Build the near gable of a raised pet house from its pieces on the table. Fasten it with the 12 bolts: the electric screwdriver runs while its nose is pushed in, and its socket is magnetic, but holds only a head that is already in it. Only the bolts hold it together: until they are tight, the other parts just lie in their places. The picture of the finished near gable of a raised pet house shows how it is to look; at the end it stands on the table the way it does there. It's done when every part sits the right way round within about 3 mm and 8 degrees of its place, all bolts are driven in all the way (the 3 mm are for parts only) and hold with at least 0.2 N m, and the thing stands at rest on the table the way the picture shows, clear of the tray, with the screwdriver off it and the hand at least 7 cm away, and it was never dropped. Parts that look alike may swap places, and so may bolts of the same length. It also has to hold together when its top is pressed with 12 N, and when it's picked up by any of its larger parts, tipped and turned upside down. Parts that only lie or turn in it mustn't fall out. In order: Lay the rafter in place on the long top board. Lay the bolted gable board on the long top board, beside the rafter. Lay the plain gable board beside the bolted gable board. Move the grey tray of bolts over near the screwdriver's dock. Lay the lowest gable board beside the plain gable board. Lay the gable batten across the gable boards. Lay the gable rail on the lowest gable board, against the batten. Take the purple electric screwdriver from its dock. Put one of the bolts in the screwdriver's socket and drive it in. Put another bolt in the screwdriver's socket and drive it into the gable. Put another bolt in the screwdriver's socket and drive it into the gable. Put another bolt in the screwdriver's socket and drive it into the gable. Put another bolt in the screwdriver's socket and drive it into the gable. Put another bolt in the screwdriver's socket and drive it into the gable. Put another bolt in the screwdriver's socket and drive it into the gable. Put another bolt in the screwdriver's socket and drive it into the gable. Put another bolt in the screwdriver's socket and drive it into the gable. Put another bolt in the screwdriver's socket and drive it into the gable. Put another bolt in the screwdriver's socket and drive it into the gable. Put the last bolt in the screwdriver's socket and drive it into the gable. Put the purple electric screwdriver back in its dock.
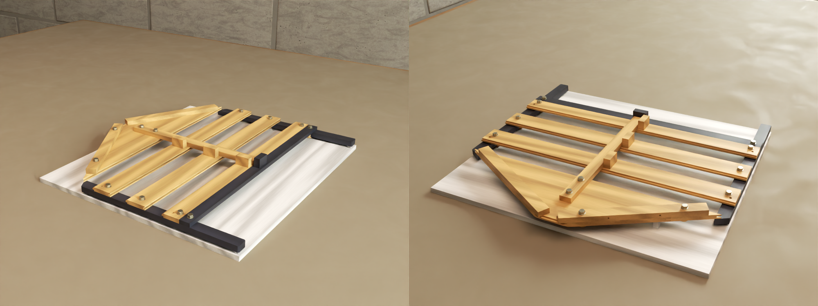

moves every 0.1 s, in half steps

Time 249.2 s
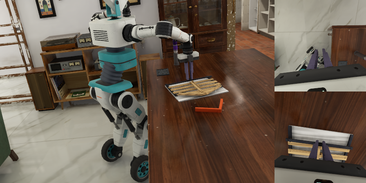C522 R566655663500600500598500520017e526558605 L469600816500600500599500511020e401558838

R500508500
R500508500
R499508502
R500506503
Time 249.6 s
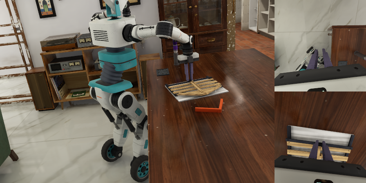C522 R566657663500600500598500520017e527559606 L469600816500600500599500511020e401558838

R502506501
R500506500500502500500
R498506499
R498506499
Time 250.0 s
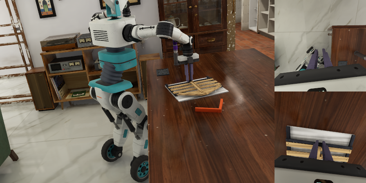C522 R566658663500600500598500519017e527559606 L469600816500600500599500511020e401558838

R500506500
R500506500
R500500500
hold
